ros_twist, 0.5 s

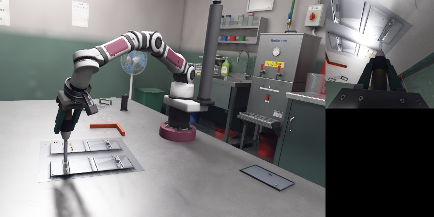R 529 100 119, 9 -49 -86, 98 19 0, 33. Camera 711 862 376, -57 -79 -22, -82 56 10

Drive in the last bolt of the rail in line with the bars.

twist: {linear: {x: 0.000, y: 0.000, z: 0.024}, angular: {x: 0.01, y: -0.01, z: 0.02}}
gripper: {position: 0.001}
